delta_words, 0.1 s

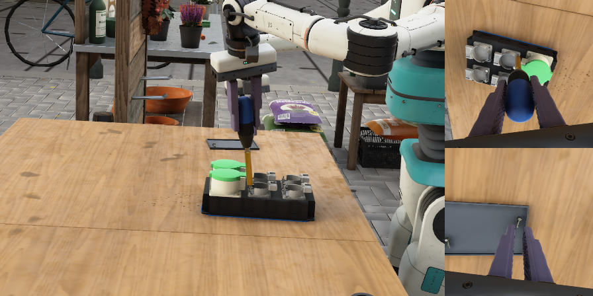R 117 561 2163, 14 99 -2, 99 -14 9, 13. L 72 382 1548, 10 96 26, -93 18 -31, 36. Base. Camera 1363, 2 27 96, 100 -6 0

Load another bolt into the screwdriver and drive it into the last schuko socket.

R down 3 tipaway 0 L down 1 tipaway 0 close 10 B500500500
